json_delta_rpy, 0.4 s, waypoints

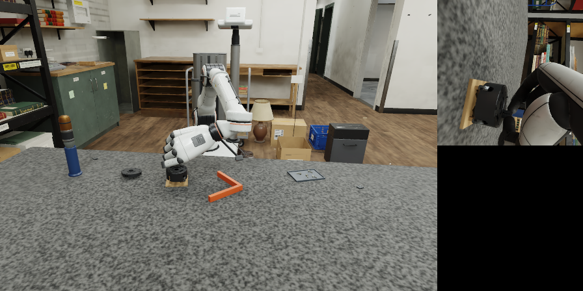R 684 -23 62, -40 -71 -58, 85 -52 5, 0, tips 25 51 154, 26 80 156, 9 64 89, -14 61 79, -31 60 72. Base. Camera 1567 256 487, -92 -11 -36, -12 99 1

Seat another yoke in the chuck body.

{"arm": {"position": {"x": 0.2, "y": 1.0, "z": 1.5}, "rotation": {"roll": 1.6, "pitch": -1.1, "yaw": 1.0}, "thumb": {"thumb_x": 2.8, "thumb_y": 14.0, "thumb_z": -6.0}, "index": {"index_x": 2.9, "index_y": -13.7, "index_z": -7.4}, "middle": {"middle_x": 0.0, "middle_y": 0.1, "middle_z": 0.0}, "ring": {"ring_x": -0.2, "ring_y": 0.4, "ring_z": -0.3}, "little": {"little_x": 0.8, "little_y": -0.4, "little_z": 0.0}}}
